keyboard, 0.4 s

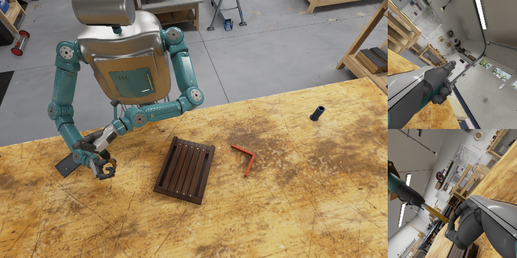R -345 784 324, 97 -21 12, 12 -2 -99, 0, tips 18 39 107, 19 51 108, 7 44 66. L -414 567 319, -99 -5 -11, -11 3 99, 0, tips 65 -95 80, 22 -32 66, 5 -29 64. Base. Camera 961, -2 84 54, 100 3 0

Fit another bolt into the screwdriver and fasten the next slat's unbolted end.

R> r2 w1 thumb 0 -1 1 index 0 1 1 middle 0 1 -1
